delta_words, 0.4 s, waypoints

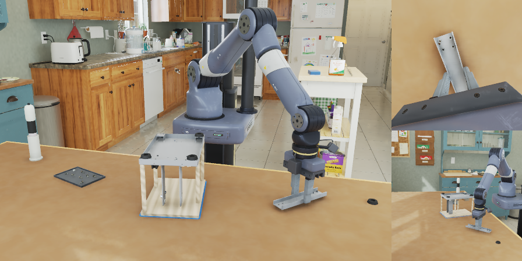R 296 463 932, 0 100 0, 49 0 -87, 35. Base. Camera 484, 0 28 96, 100 0 0

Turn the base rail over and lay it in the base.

R left 53 up 76 away 23 cw 22 close 35 B500500500
